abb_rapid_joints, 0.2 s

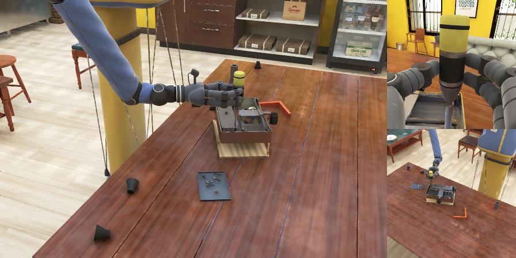R joints 38 76 -111 106 67 9 153, 599 -472 245, 92 40 2, 40 -92 0, 31, tips 0 -27 177, 15 27 178, -15 27 178. Torso joints 926. Base. Camera 869 -1639 757, -30 82 -48, 94 35 1
MoveAbsJ [37.8,75.8,-111.3,105.7,67.4,8.9,153.5], vmax, fine, tool0;
g_MoveTo 30.7;
Set_thumb [0.0,-26.6,176.5];
Set_index [15.2,26.6,177.7];
Set_middle [-15.2,26.7,177.8];
Set_torso [926.0];
Set_base [0.0,0.0,0.0];

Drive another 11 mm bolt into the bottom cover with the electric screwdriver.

MoveAbsJ [37.6,75.6,-111.3,105.3,67.5,8.9,153.6], vmax, fine, tool0;
g_MoveTo 15.7;
Set_thumb [0.0,-5.9,168.9];
Set_index [15.2,9.5,172.0];
Set_middle [-15.2,9.7,172.7];
